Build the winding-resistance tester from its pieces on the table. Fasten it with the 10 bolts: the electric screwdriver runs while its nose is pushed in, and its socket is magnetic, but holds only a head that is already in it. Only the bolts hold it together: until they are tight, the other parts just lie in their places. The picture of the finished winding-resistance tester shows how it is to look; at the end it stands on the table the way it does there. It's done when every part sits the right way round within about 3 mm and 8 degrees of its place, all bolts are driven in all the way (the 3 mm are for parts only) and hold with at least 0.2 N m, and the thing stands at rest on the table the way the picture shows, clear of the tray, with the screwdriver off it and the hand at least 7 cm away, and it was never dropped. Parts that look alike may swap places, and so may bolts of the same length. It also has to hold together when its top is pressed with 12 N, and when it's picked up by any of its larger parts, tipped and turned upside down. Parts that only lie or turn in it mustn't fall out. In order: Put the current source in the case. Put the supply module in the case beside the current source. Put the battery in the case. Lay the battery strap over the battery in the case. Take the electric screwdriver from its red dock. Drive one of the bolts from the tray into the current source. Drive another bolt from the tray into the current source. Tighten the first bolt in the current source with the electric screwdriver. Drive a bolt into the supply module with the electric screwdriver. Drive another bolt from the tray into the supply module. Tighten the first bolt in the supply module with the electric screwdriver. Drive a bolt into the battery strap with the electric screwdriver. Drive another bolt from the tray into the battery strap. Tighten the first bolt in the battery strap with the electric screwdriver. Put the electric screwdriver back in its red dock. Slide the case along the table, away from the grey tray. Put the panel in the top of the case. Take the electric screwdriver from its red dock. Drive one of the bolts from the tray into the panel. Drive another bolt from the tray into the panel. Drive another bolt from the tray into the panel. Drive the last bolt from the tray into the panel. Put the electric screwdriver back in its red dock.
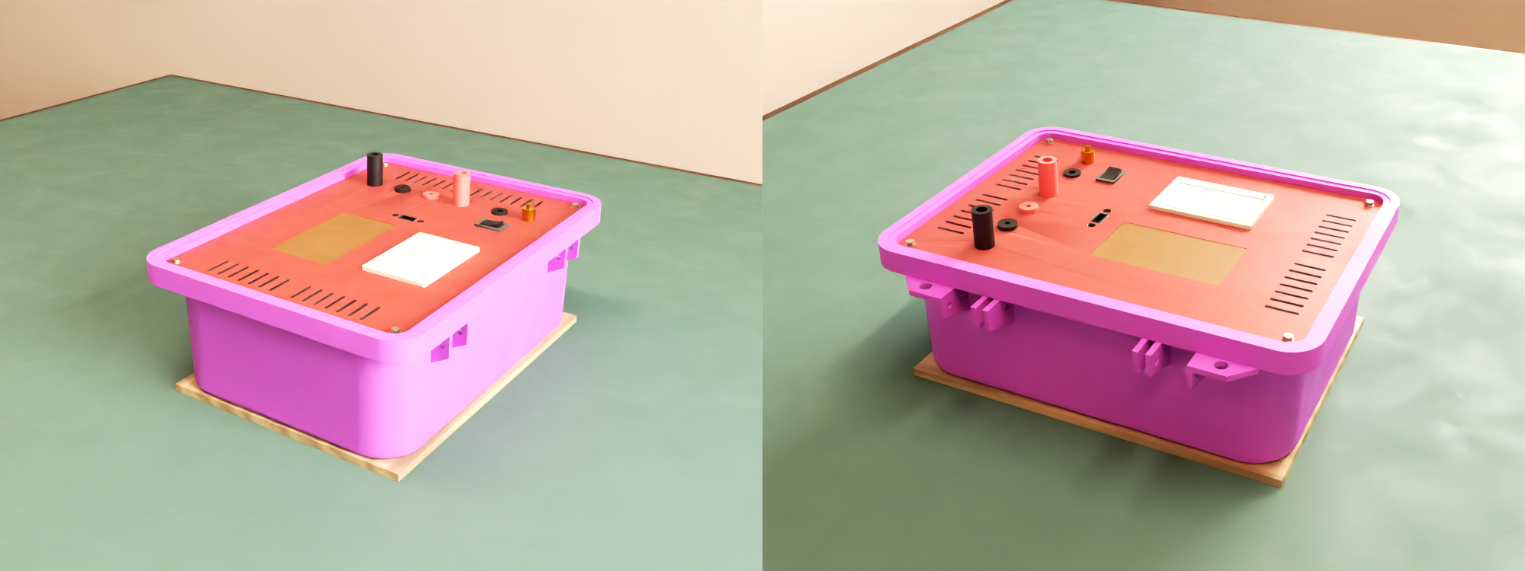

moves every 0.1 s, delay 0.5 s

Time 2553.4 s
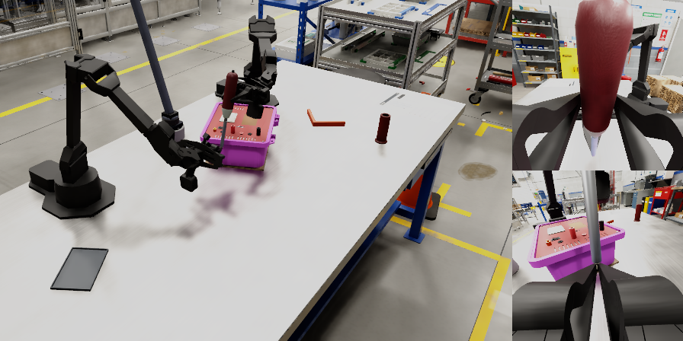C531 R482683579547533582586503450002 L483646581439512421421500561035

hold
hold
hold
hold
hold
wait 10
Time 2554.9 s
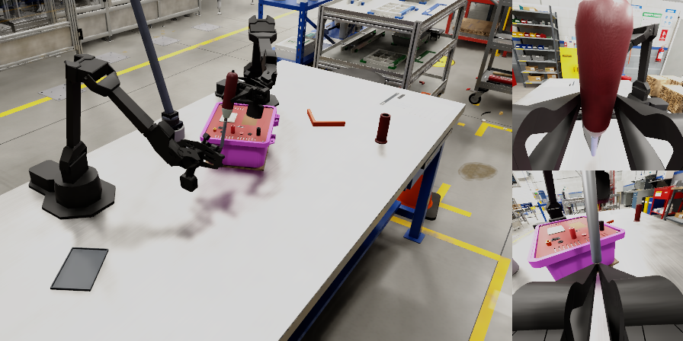C531 R482683579547533582586503450002 L483646581439512421421500561035

hold
hold
hold
hold
hold
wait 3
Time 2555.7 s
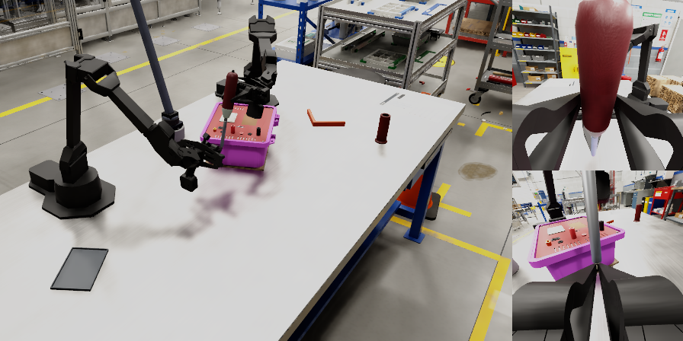C531 R482683579547533582586503450002 L483646581439512421421500561035

hold
hold
hold
hold
hold
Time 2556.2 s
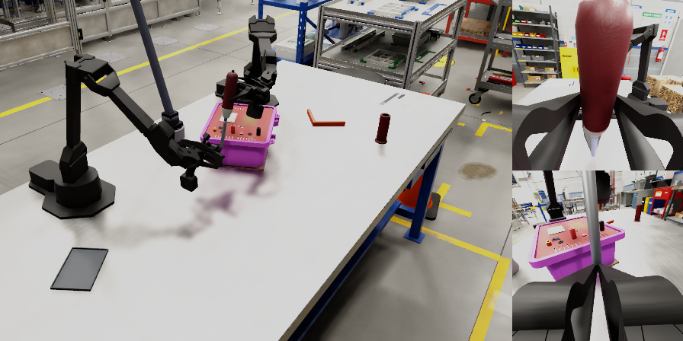C531 R482683579547533582586503450001 L483646581439512421421500561035

hold
hold
hold
hold
hold
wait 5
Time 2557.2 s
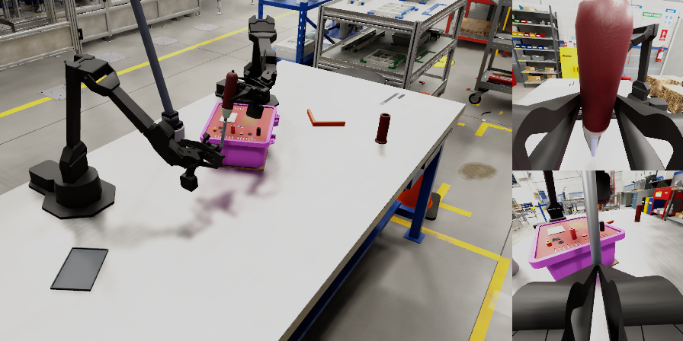C531 R482683579547532582586503450001 L483646581439512421421500561035

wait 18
R504478503
R505479502
R505481501
R505482500
R505484500
R506486499
hold
hold
R506486499
hold
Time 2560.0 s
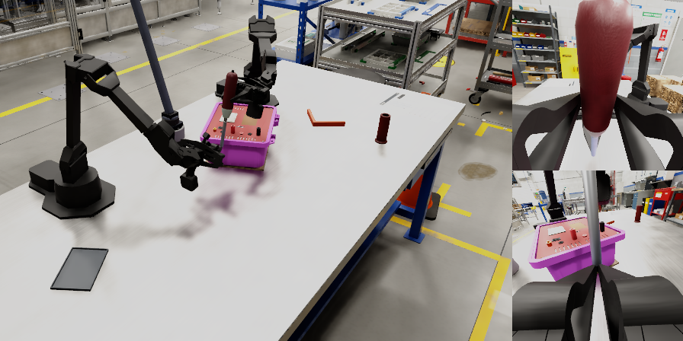C531 R482683579547532582587502450001 L483646581439512421421500561035

hold
hold
hold
hold
hold
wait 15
